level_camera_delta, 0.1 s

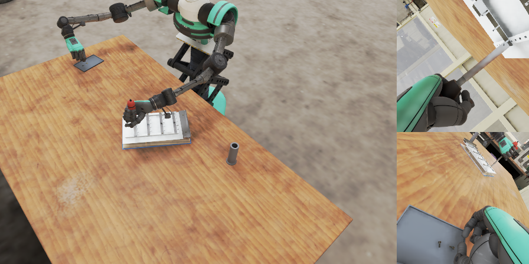R -606 1076 1501, 3 100 -9, 65 -9 -75, 2, tips 18 35 106, 18 59 108, 6 44 74, -10 40 66, -21 39 59. L -244 950 887, -41 12 -90, 89 -16 -42, 0, tips 35 -64 103, 20 -38 67, 6 -36 67, -9 -32 63, -22 -31 61. Base. Camera 1115, 4 74 67, 100 -6 0

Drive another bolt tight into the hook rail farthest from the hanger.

R500500500500500500499t500500500i500500500m500500500r500500500l500500500 L498500501500500500500t499499499i500492489m500490491r498489495l501491488 B500500500
